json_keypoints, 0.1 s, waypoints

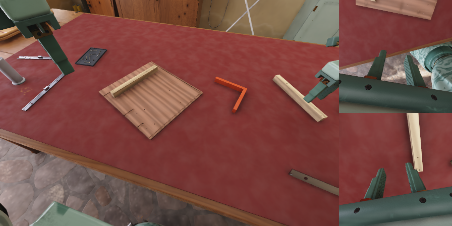R 659 -325 851, 0 0 -100, 54 -84 -1, 40. L 400 301 1017, 0 0 -100, -49 -87 0, 36. Base. Head 17 53. Camera 220 22 1188, 57 18 -80, 29 -96 0
{"right": {"points": [659.8, -325.4, 971.0, 643.2, -299.7, 851.2, 675.5, -349.9, 850.8]}, "left": {"points": [399.8, 300.9, 1137.2, 386.4, 276.3, 1017.2, 414.1, 325.0, 1017.2]}, "base": [0.0, 0.0, 0.000], "head": [0.298, 0.925]}

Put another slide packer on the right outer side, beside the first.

{"right": {"points": [659.0, -325.1, 970.8, 642.8, -299.7, 850.9, 675.0, -350.1, 850.8]}, "left": {"points": [400.3, 300.8, 1136.9, 386.9, 276.2, 1016.8, 414.5, 325.0, 1016.9]}, "base": [6.4, 0.0, 0.000], "head": [0.287, 0.932]}
